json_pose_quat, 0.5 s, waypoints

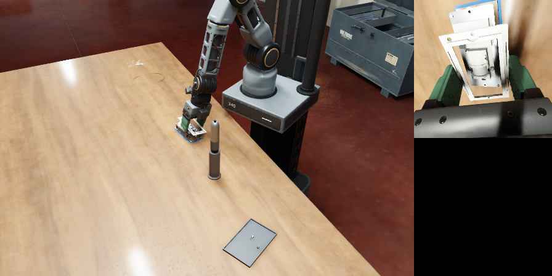R 369 -104 55, 18 -21 -96, -95 23 -23, 66. Base. Camera 1279 721 934, -61 -50 -61, -63 77 0
{"arm": {"position": [0.369, -0.104, 0.055], "rotation": [0.007, -0.604, 0.785, -0.138], "gripper": 0.066}, "base": [0.000, 0.000, 0.000]}

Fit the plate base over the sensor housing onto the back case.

{"arm": {"position": [0.368, -0.115, 0.061], "rotation": [-0.022, -0.601, 0.789, -0.129], "gripper": 0.061}}
